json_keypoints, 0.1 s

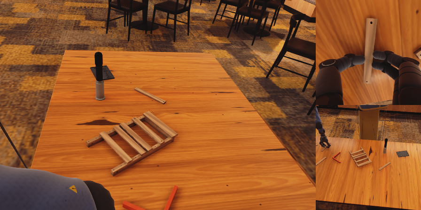R 314 -730 5, 1 0 -100, -65 -76 -1, 17, tips 0 -20 157, 15 20 159, -15 20 159. Base. Camera 274 -962 708, 46 67 -58, 86 -50 10
{"arm": {"points": [313.6, -730.4, 124.9, 326.3, -716.1, 5.0, 302.2, -744.0, 4.8], "thumb": [0.0, -19.5, 156.7], "index": [15.2, 19.8, 158.5], "middle": [-15.2, 19.8, 158.7]}, "base": [0.0, 0.0, 0.000]}

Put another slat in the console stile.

{"arm": {"points": [313.5, -730.6, 124.5, 321.1, -722.3, 4.5, 307.3, -738.3, 4.4], "thumb": [0.0, -14.4, 155.2], "index": [15.2, 15.8, 157.5], "middle": [-15.2, 16.2, 157.8]}}
